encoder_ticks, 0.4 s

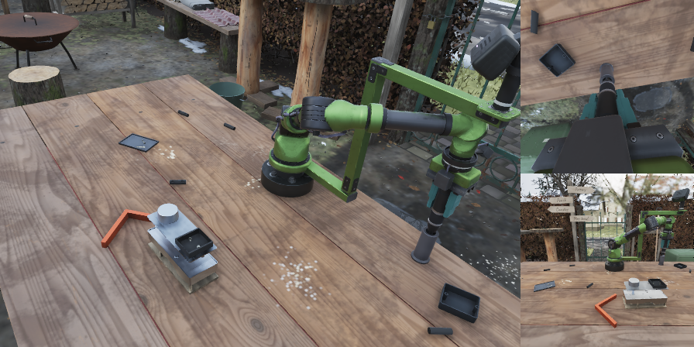R joints -49 60 90 87 -91 107 103, -74 449 177, -8 0 -100, 0 -100 0, 33. Camera 760 763 756, -53 -63 -56, -79 60 7
1485,2728,3071,3040,1016,3263,3218,33

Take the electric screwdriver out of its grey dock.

1517,2753,3101,3047,1012,3263,3208,23
